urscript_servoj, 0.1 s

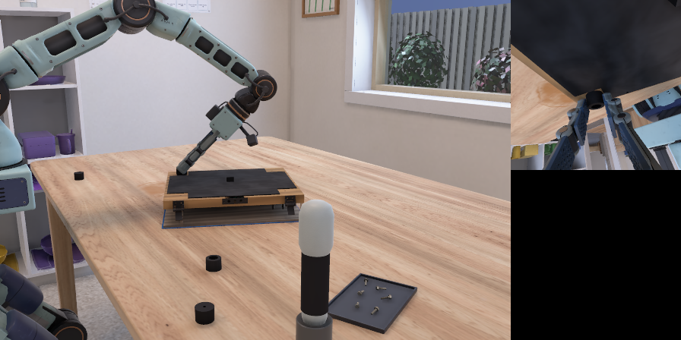R joints -1 57 -11 69 24 98 15, 480 42 88, -61 35 -71, -50 -87 0, 26. Torso joints 279. Base. Camera 5 -1142 375, 48 84 -24, 87 -50 -1
servoj([-0.0152, 0.9981, -0.1899, 1.2028, 0.4211, 1.7109, 0.2680])
rq_move(207)
set_torso([0.279])
set_base([0.000, 0.000, 0.0000])

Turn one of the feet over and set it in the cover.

servoj([-0.0141, 1.0073, -0.1872, 1.1892, 0.4179, 1.7241, 0.2651])
rq_move(185)
